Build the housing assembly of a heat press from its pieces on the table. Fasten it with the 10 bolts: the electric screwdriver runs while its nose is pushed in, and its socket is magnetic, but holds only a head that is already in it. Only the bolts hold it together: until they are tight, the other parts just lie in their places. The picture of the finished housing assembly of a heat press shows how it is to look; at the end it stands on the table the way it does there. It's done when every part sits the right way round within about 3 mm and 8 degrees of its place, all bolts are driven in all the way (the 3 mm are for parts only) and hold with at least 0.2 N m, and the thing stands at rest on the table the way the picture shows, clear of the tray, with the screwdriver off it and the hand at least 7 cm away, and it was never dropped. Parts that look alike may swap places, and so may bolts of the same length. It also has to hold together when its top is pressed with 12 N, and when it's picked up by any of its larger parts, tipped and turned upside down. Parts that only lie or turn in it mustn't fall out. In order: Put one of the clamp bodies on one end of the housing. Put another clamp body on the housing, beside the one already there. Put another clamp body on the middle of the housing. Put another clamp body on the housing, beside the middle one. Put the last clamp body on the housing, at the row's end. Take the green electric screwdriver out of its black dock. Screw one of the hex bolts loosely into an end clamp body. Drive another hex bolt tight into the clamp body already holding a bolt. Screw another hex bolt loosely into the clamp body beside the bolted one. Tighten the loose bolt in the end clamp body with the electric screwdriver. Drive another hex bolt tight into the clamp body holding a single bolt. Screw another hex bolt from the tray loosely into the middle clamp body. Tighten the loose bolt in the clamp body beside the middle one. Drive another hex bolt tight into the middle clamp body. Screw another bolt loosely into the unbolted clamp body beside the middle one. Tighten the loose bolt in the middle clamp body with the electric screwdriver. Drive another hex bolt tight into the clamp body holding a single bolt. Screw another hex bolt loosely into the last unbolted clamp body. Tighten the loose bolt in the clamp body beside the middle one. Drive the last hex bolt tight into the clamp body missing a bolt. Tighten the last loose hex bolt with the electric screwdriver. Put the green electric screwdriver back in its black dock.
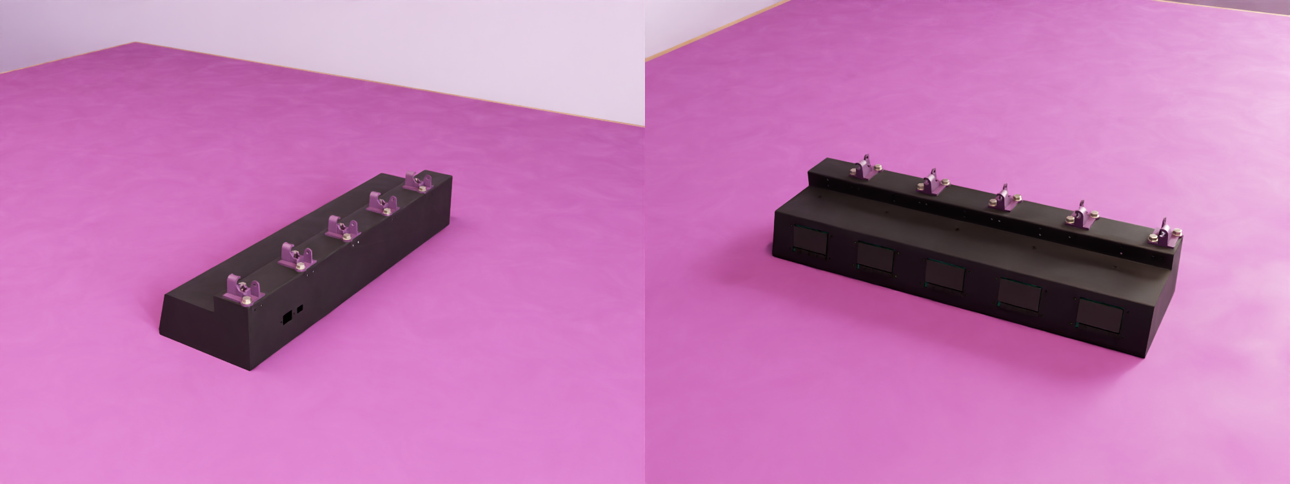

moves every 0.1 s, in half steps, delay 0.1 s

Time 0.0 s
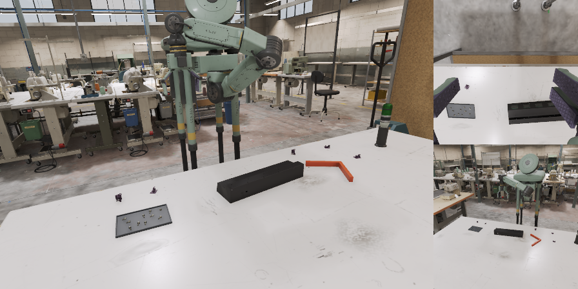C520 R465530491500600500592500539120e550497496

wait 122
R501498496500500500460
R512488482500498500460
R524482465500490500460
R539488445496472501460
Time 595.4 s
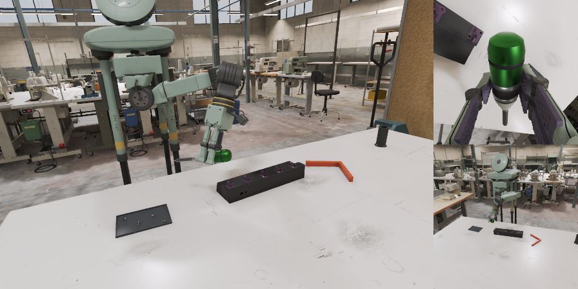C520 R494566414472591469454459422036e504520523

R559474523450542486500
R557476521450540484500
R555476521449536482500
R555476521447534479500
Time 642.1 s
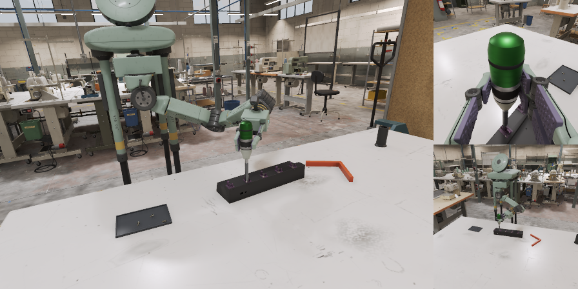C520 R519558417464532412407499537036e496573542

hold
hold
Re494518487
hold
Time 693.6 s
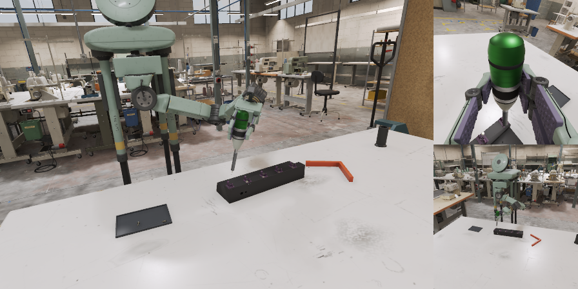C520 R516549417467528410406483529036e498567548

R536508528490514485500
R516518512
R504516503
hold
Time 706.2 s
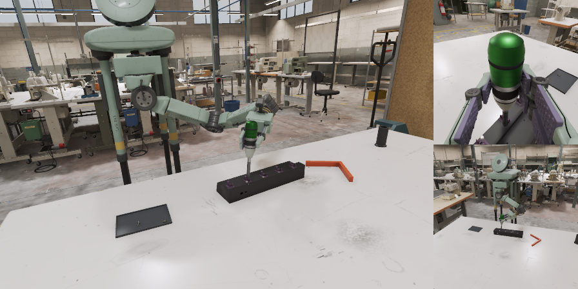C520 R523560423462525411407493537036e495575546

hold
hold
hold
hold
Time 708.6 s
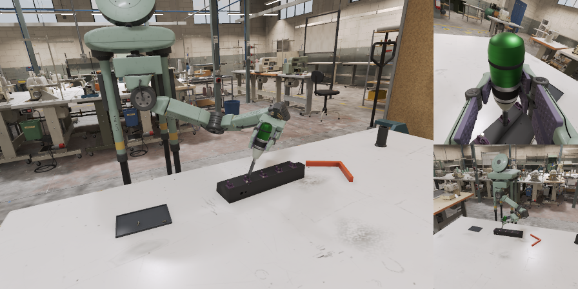C520 R531561422456514411413468538036e496575539

R512490500501498508500
R510484501499500506500
R500476502
R486464502500500500500
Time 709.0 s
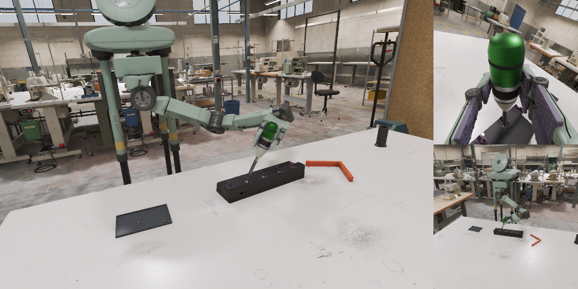C520 R534560422455511411416461538036e497574537

R468462500502502482500
R449470498503508457500
R437480498503512445500
R431488497504516439500
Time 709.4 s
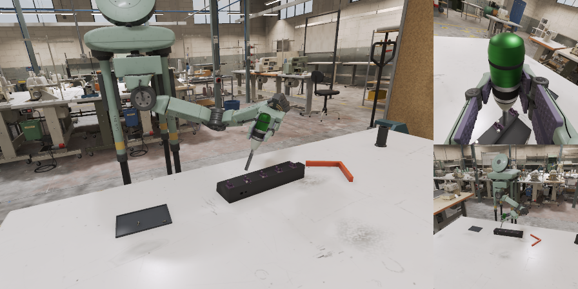C520 R527553422455519413412473539036e498570540

R427494497504520439500
R427498495507524441500
R425502495507528441500
R427506495507530445500
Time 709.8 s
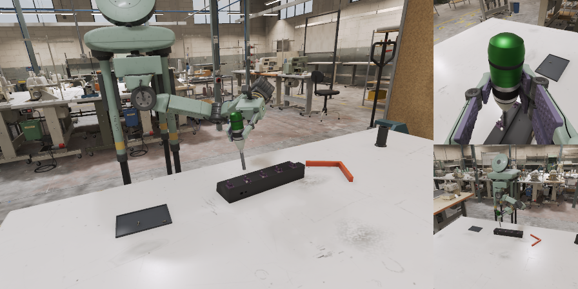C520 R511552421458543420415513552036e500563544

R423510496507534445500
R421510498507536447500
R419512496510540450500
R419514494510542452500
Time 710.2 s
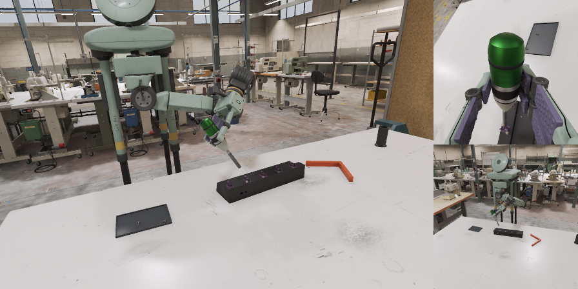C520 R495554420463564433443541571036e503554542

R423514494511544456500e511444460
R423514498511546456500
R425516497513548460500
R425518495515550462500
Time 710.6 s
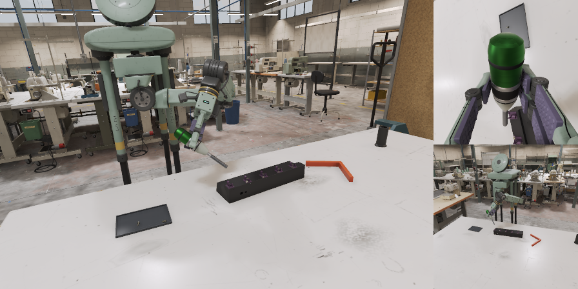C520 R477558419470582451486547587036e505542533

R425522495516552466500
R425524497516554470500
R427526497517554474500
R427528495519556475500
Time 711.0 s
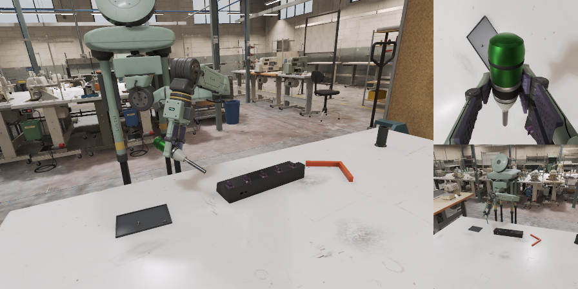C520 R460563418478594472533534588036e504532517

R427532497519558477500
R429536499520556481500
R431542499522558485500
R435544496525556489500
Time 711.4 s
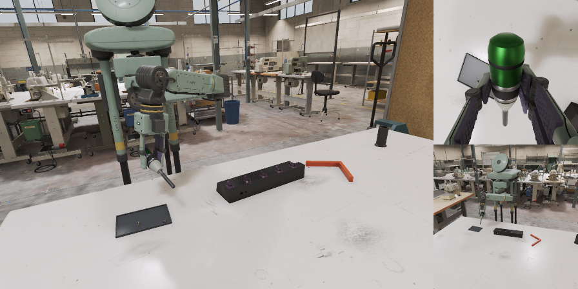C520 R444571418488599495573513568036e499527496

R443546497519542492500
R460546499509522495500
R476540501504510499500
R486532502
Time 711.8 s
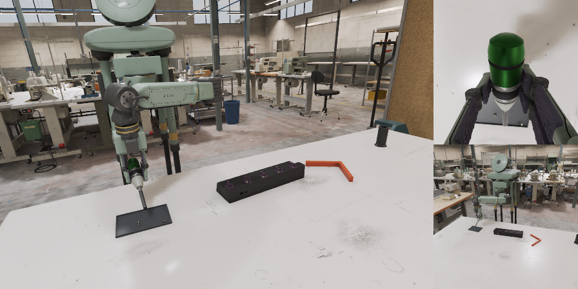C520 R432582417496599512591499542036e491528480

R494518501
hold
R500498500
hold
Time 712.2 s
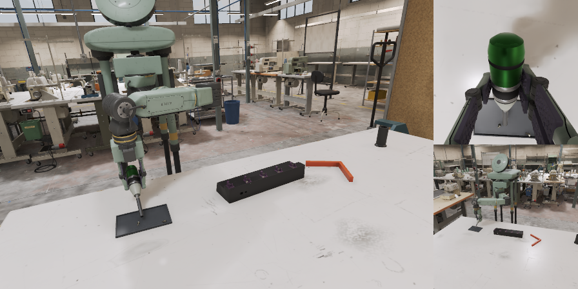C520 R430587417495599513591499541036e491531479

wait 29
R501498496
R504502485
R503506479500498500500
R502508484
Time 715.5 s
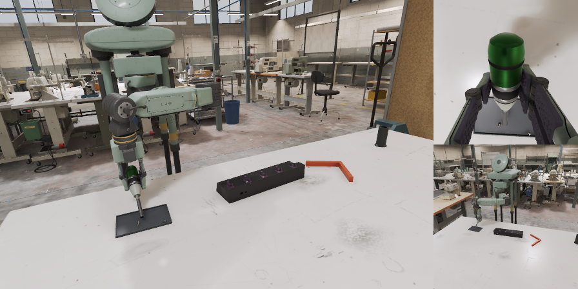C520 R431587416495599513591499541036e491531479

R501506492
hold
R496498499
R490494499
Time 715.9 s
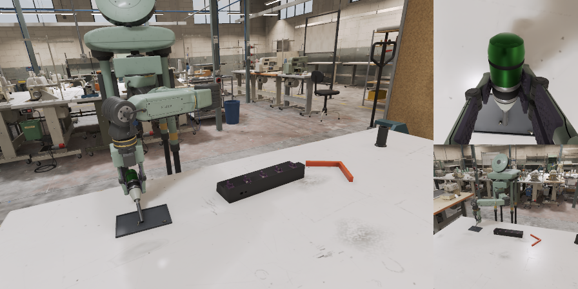C520 R431589414495599513591499542036e490532477

R490492499
hold
R500496500
R502494500
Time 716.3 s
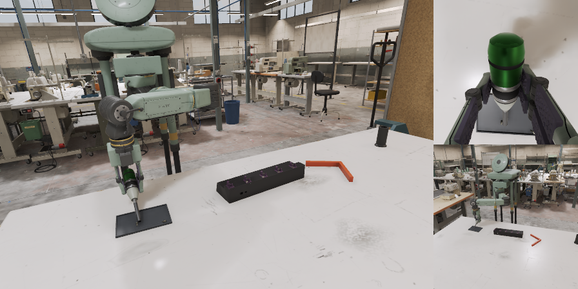C520 R429588413495599512591499542036e489532476

R502492502
R502490502
R499492506500502500500
R490492519500508500500
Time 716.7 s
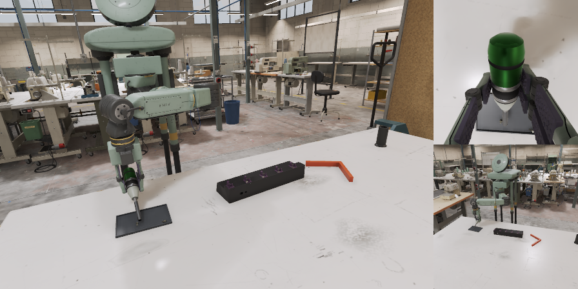C520 R430587414495599512591499542036e489531477

R487494528500510500500
R487496528500510500500
R491500521
R495500511500502500500
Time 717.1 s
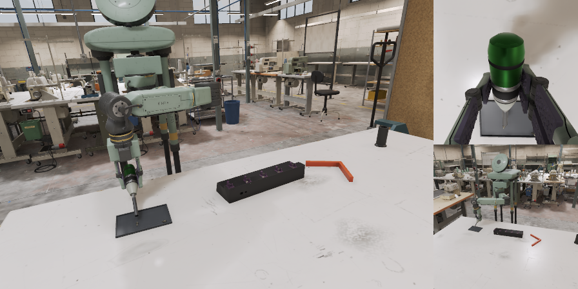C520 R428586419496599512593499536036e490531478

hold
hold
hold
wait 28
R504498499499500506500
